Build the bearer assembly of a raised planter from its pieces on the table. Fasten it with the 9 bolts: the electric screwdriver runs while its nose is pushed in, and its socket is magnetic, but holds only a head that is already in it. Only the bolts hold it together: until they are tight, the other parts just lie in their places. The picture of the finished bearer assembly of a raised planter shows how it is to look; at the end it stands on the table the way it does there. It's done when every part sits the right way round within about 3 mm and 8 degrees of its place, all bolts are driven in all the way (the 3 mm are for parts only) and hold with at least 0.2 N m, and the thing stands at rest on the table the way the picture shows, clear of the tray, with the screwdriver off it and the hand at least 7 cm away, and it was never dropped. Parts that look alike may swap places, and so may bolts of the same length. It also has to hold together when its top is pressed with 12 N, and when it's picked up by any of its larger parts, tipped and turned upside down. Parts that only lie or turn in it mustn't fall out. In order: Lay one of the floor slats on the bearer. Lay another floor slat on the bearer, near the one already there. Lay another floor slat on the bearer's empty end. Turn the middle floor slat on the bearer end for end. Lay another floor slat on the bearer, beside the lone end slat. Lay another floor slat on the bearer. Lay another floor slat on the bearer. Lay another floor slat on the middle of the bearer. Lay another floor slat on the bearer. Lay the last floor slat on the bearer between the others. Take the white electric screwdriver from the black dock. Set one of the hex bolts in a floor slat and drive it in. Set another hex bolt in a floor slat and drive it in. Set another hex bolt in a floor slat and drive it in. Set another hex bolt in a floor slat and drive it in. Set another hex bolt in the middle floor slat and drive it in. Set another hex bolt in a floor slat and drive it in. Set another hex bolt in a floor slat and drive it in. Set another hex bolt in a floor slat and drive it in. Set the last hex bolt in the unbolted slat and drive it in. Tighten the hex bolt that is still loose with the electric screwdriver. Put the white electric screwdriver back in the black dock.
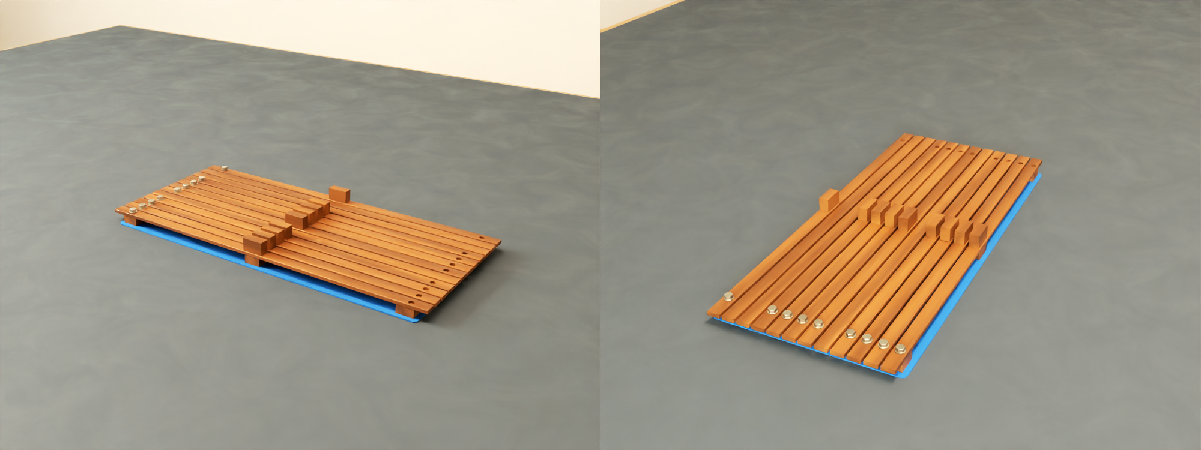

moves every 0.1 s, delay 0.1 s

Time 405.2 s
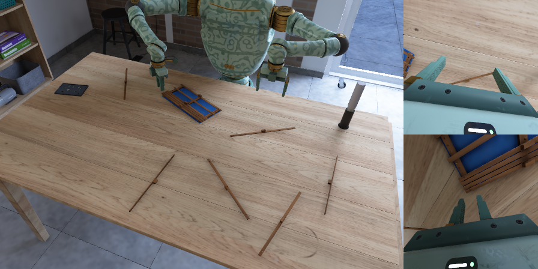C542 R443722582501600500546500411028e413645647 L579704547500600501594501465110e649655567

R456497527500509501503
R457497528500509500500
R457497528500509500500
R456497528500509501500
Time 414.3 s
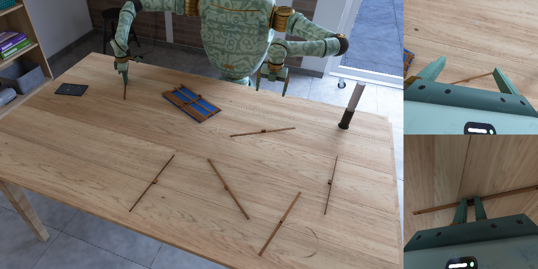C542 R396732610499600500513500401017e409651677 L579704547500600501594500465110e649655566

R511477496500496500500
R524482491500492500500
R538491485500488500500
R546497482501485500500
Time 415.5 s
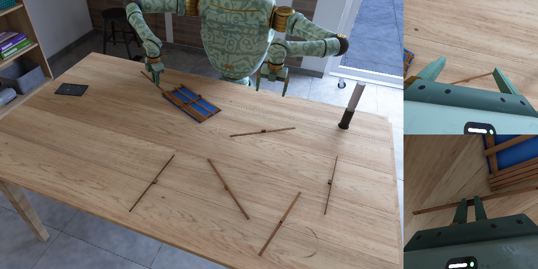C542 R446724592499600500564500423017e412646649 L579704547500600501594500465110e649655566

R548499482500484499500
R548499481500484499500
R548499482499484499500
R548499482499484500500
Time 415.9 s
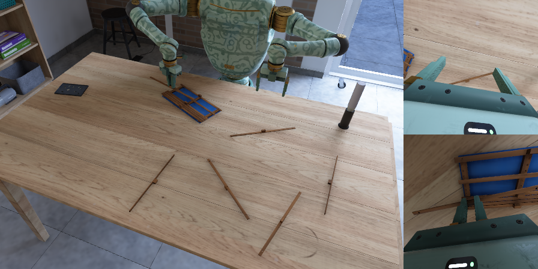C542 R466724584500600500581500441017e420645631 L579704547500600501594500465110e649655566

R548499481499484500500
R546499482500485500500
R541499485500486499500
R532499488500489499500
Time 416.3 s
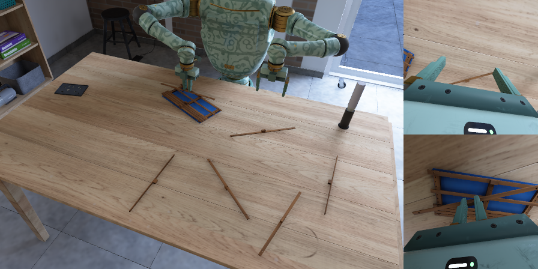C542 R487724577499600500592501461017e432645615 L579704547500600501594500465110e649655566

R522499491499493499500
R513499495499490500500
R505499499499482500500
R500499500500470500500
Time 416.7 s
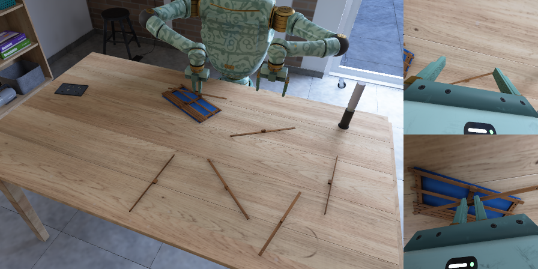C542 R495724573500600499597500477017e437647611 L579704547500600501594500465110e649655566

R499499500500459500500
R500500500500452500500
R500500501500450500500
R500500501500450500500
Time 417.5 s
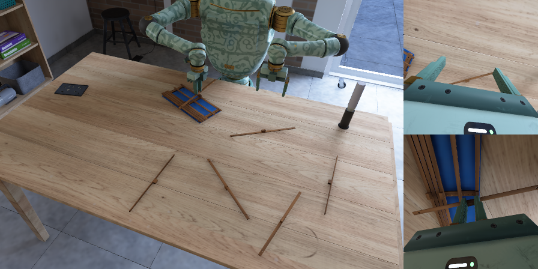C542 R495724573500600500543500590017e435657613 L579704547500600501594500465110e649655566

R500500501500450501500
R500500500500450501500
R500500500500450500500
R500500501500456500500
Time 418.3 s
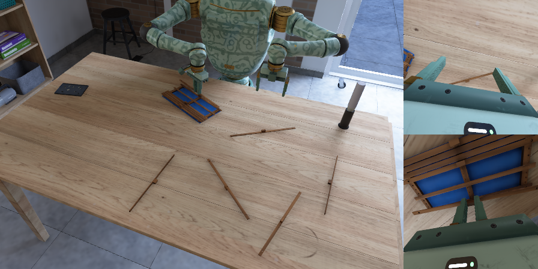C542 R495724573500600500433500575017e435663614 L579704547500600501594500465110e649655566

hold
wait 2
R500499501500499500500
hold
R500500500
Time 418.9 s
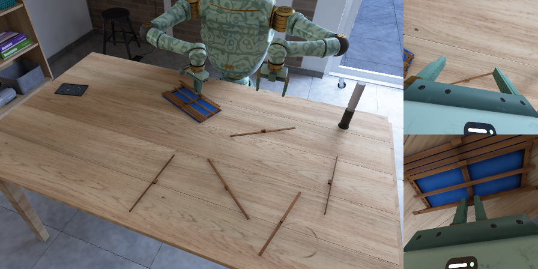C542 R495724573499600500433500574017e435663614 L579704547500600501594500465110e649655566

hold
hold
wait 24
R500503501
R501508502
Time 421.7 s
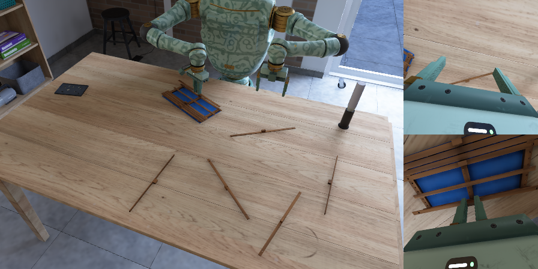C542 R495724573499600500433500574017e435664614 L579704547500600501594500465110e649655566

R501512503
R501514502
R500512501
R500508501
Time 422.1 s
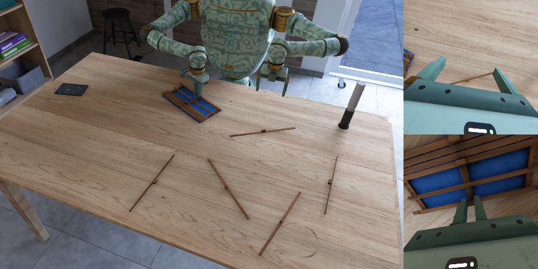C542 R495729574499600500433499574017e435667614 L579704547500600501594500465110e649655566

R500505501
hold
R500501500
R500501500
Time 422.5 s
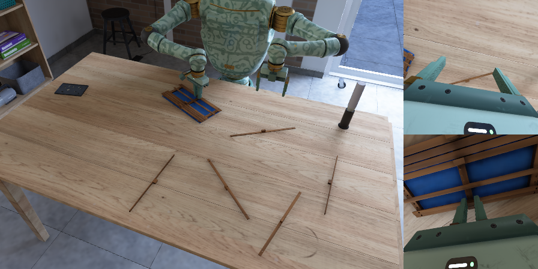C542 R495731574499600500433500574017e435669614 L579704547500600501594500465110e649655566

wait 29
R500500500
hold
hold
R500500500
hold
hold
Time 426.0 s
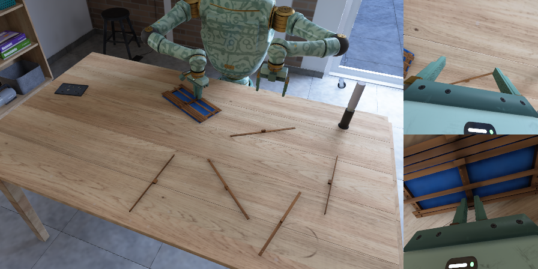C542 R495732573500600500433500574017e436669614 L579704547500600501594500465110e649655566

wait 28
R500500500500500501515
R500500500500500501510
hold
R500499501
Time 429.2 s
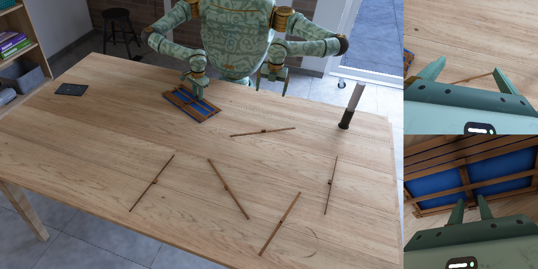C542 R495732573499600500433499574027e436669614 L579704547500600501594500465110e649655566

hold
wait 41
L500499500500500500493
R500494500 L499501496500498500500
R500487500 L497504491500495500484
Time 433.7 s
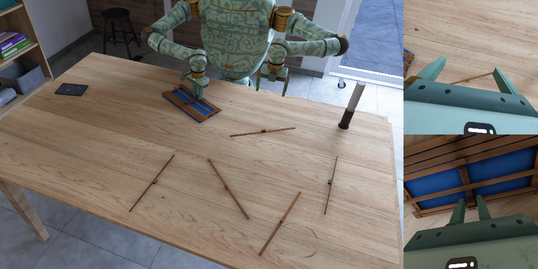C542 R495732573499600500433499574027e436668614 L579704547500600501594500465103e648655566

R495478502 L495507482500492500500
R489472504 L493510474500488500483
R479468506 L492512468499485500500
R469467508 L492514464499484500482
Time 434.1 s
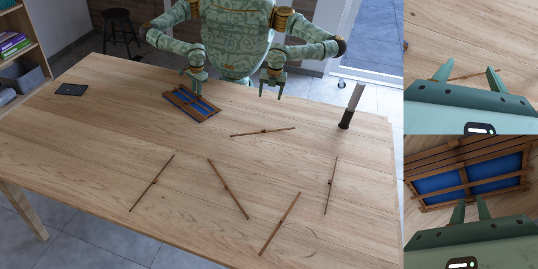C542 R491722574499600500433499574027e431661617 L577708538500600502598500479070e643657563

R464467510 L491515462499483501500
R463467510 L491515462499483501483
R462467510 L491514462499483500500
R462466510 L492513464499484500496
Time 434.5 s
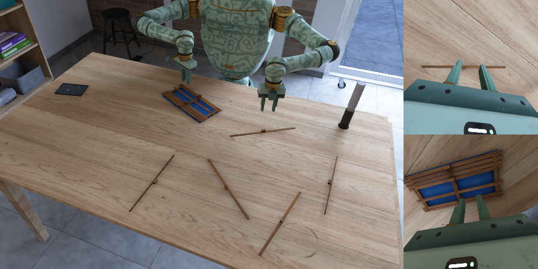C542 R476708578499600499433500574027e422652628 L573715522499600501600501503035e634660558

R462466510500499499500 L494515472499487500500
R463467510 L496517483499492500500
R463467510 L498516493
R463467510 L499513498
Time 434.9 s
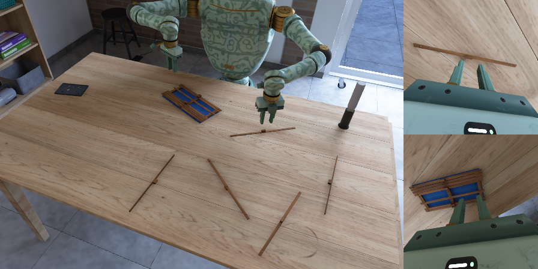C542 R460694582500600499432501573027e415645641 L571722511500600502598500519031e628663555

R462467510 L500508500
R462467510 L500503500499500501500
R464469509
R468472508
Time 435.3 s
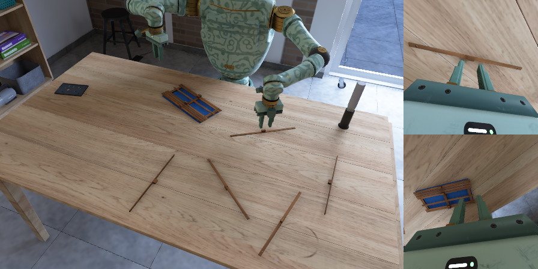C542 R444680586500600499432501574027e412640650 L571725511499600500598501519031e628665556

R476479506 L500499501
R484486505
R491492503
hold
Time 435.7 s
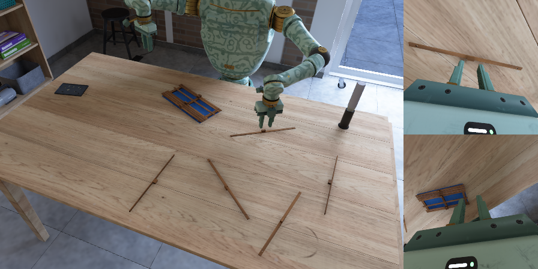C542 R435672588500600500432500573027e412637654 L571725511499600500598501519031e628665556

hold
hold
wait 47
L500501500
L499507500
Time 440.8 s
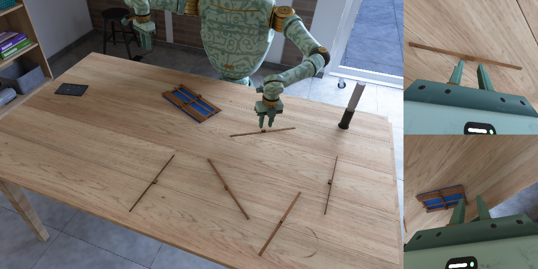C542 R435671588500600500432500574027e412637654 L571725511499600500598501519031e628665556

L499513500500499500500
L500514500
L500512500
L500511501
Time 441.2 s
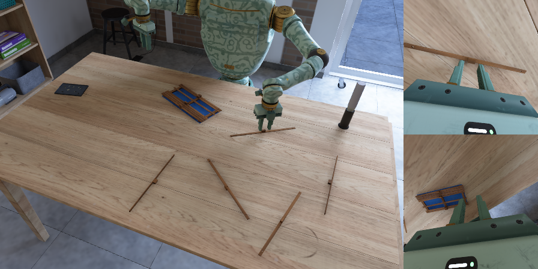C542 R435671588500600500432500574027e412637654 L570731511499600501598501520031e627667556

L500509501
hold
L500501500
L500499500500500500468
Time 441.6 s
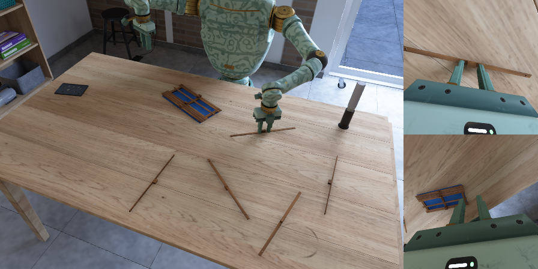C542 R435671588500600500432500574027e412637654 L570733511499600500598501520031e626669556

hold
hold
hold
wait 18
L501496501
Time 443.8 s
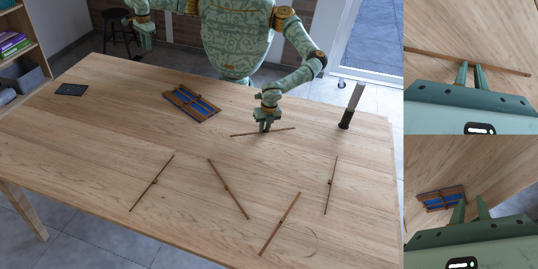C542 R435671588500600500432500574027e412637654 L570733511499600501598501520016e626669556

L501489501
L498481502500502500500
L494477505500506499500
L490479509500510499500
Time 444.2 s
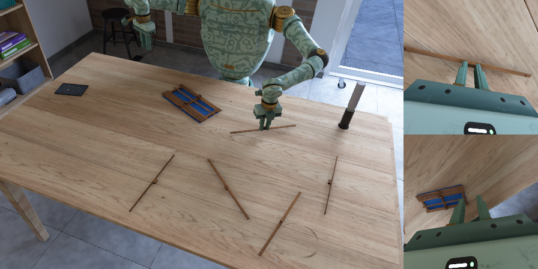C542 R435671588499600500432500574027e412637654 L569726512499600500599500516016e627666556

L485489514500515500500
L481496516500518500500
L479499517500519500500
L480499517501518500500
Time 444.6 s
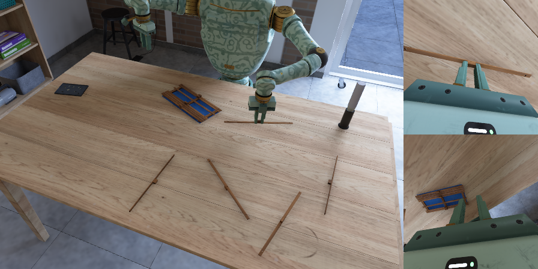C542 R435671588500600500432500574027e412637654 L562723518500600500600500492016e624665555

L481500518501518500500
L481499517500519500500
L481499517500519500500
L480498517500518501500
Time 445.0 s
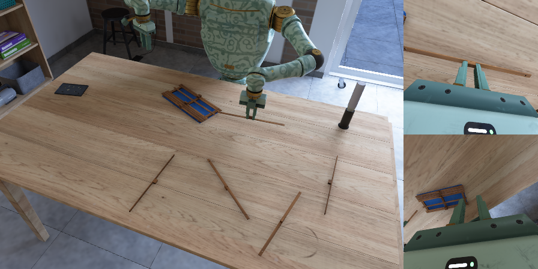C542 R435671588499600500432500574027e412637654 L553723526500600501592500461016e620666554

L481499516500518501500
L481499516500519500500
L481499517500519500500
L481499517500519500500
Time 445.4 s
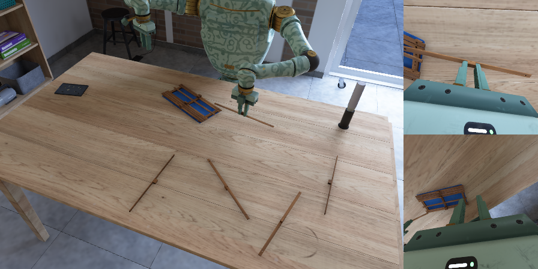C542 R435671588499600500432500574027e412637654 L544723533500600501578501437016e615668553

L481500517500518500500
L482500516500517500500
L484500513500514500500
L489499509500514500500
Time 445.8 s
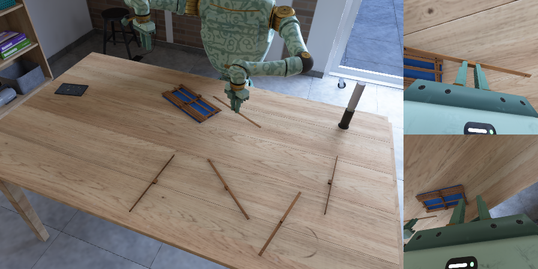C542 R435671588499600500432500574027e412637654 L538723538500600500563500422016e609669552

L495499505500519500500
L499499502500527500500
L501500500500538500500
L500500500500545500500
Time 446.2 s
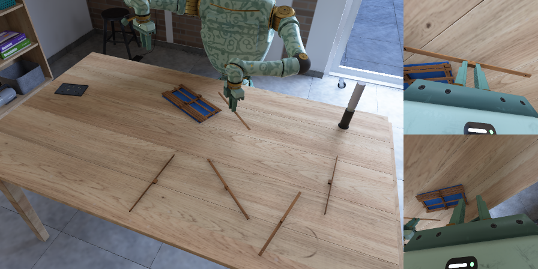C542 R435671588500600500432500573027e412637654 L537723539500600501519501402016e607671552

L500500500500548500500e498512504
L500499500500548500500
L501499500500548500500
L500500500500548500500
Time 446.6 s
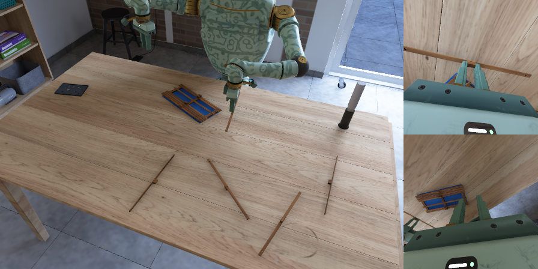C542 R435671588500600500432500574027e412637654 L537723539501600501450501414016e607675554

L500500500499548500500
L500500501499548500500e498513504
L500499501500548500500
L500499501500544500500
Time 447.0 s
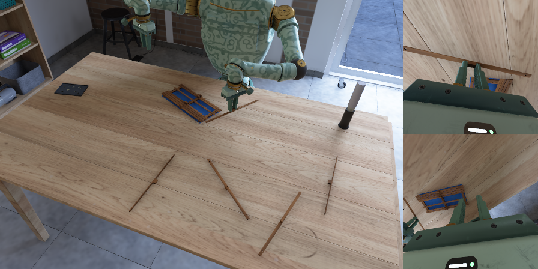C542 R435671588500600500432500574027e412637654 L537723538501600500406501467016e606680555

L500499500500535500500
L501500501500523500500
hold
hold
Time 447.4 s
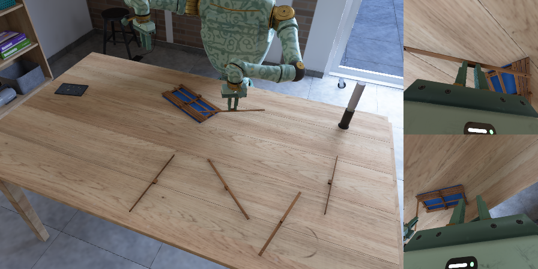C542 R435671588500600500432500574027e412637654 L536723538500600500400500495016e605682556

L500500500500500500500
hold
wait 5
B500502495
B499507486
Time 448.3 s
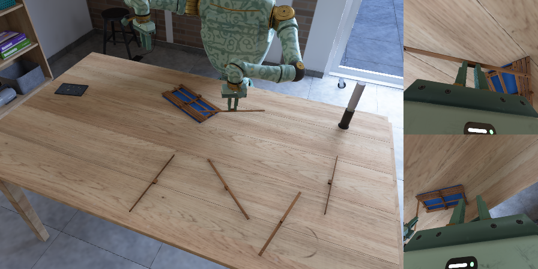C542 R435671588500600500432500574027e412637654 L536723538500600500400500495016e605682555

B499512476
B499516466
B498521455
B498526446
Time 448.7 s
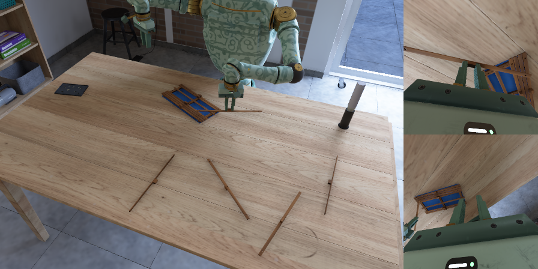C542 R433671596499600500439500579027e418637666 L531723538500600500400500503016e600682549

B498529438
L501499500 B498532432
B498535427
B498537423
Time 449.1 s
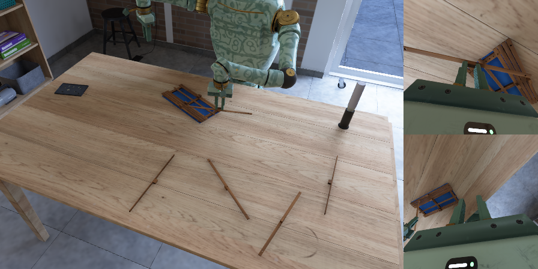C542 R433671616500600500455500589027e431637689 L518723541501600500402501522016e587682538

B498539419
B498539418
B498538420
B498537422
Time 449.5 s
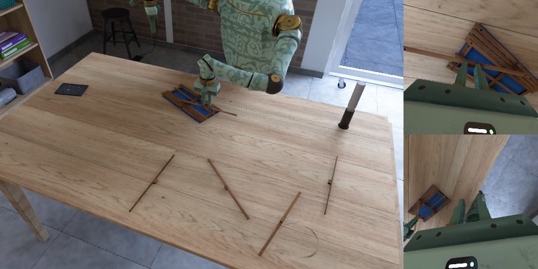C542 R439671643499600500480500598027e454637711 L501723548501600500412501547016e569682528

B498536425
B498534430
B498531436
B498527443
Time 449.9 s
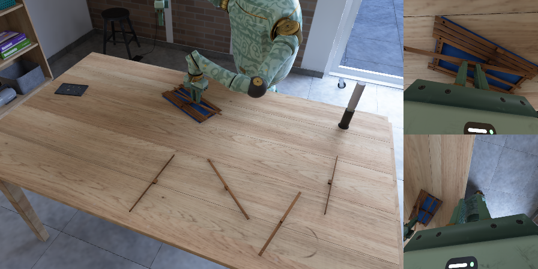C542 R449671663499600500501500600027e477637726 L489723557501600500423501564016e552682523

B499522452
B499518462
B499513473
B499508483
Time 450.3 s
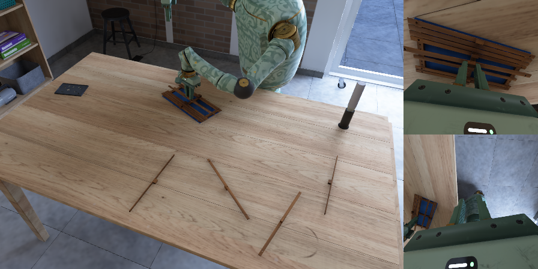C542 R455671672499600500512500599027e492637732 L484723563501600500431501572016e541682522

hold
hold
hold
hold
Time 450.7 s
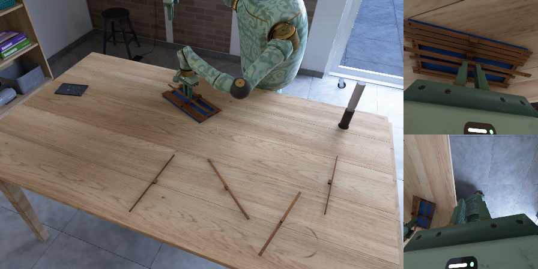C542 R456671674499600500514500599027e493637733 L483723564500600500432500574016e540682522

hold
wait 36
L501500500
L502505499
L503510498499499501500
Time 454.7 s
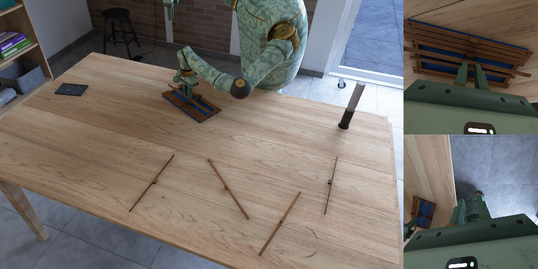C542 R456671674499600500514500599027e493637733 L483725563500600500432501574016e541682522

L502513498
L501513499500499501500
L501510500
L500506499
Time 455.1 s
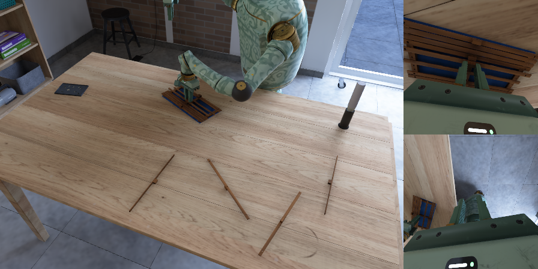C542 R456671674499600500514500599027e493637733 L484730563499600499431500573016e543686522

L500503500
L501502500
L501502500
hold
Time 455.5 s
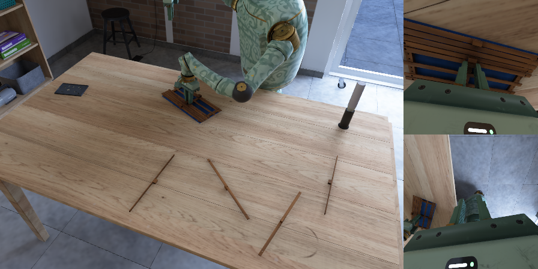C542 R456671674499600500514500599027e493637733 L484731563499600499431500573016e543687522

hold
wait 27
L500500500500500500515
L500500500500500500510
hold
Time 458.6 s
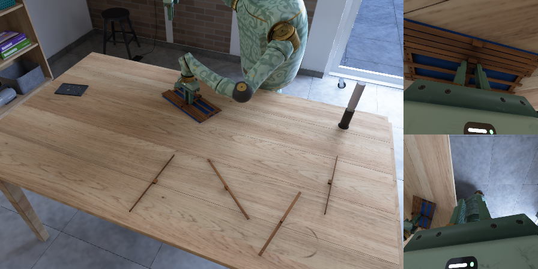C542 R456671674499600500514500599027e493637733 L484731563499600499431500573026e543687522

hold
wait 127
L501499500
L501493500
L500486499
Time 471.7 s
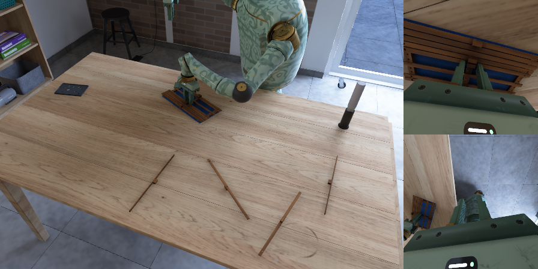C542 R456671674499600500514500599027e493637733 L484731563499600499431500573026e543686522

L498482491498499501500
L496482480496498503500
L493488466493497507500
L490495454491496509500
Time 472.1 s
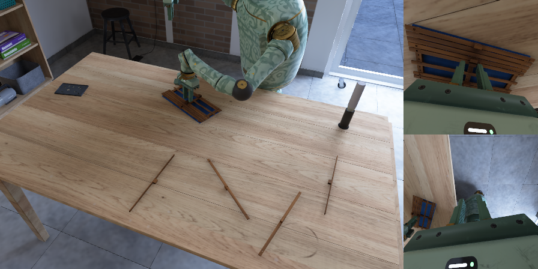C542 R456671674499600500514500599027e493637733 L482724557496600495430501571026e544682518

L490499449490495509500
L489499447490494509504e517505489
L489498448490494509500
L489498448491495509500
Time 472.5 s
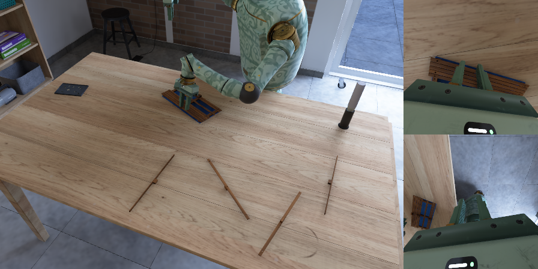C542 R456671674499600500514500599027e493637733 L478723535484597480425501566031e551683513

L490499447491495508497
L490498446491495507500
L490498447492495506500
L491498448493495506500
